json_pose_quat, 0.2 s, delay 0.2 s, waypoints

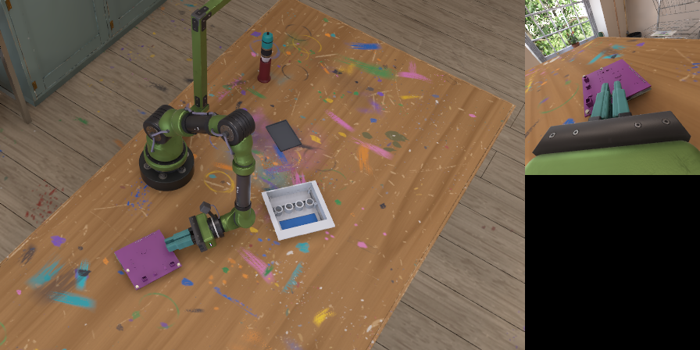R 196 -225 46, -59 -78 -22, -79 61 -6, 9. Camera 841 -889 1657, -29 51 -81, 83 56 6
{"arm": {"position": [0.196, -0.225, 0.046], "rotation": [0.549, 0.327, -0.710, 0.297], "gripper": 0.009}}

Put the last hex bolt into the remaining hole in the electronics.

{"arm": {"position": [0.196, -0.225, 0.045], "rotation": [0.557, 0.336, -0.704, 0.285], "gripper": 0.007}}
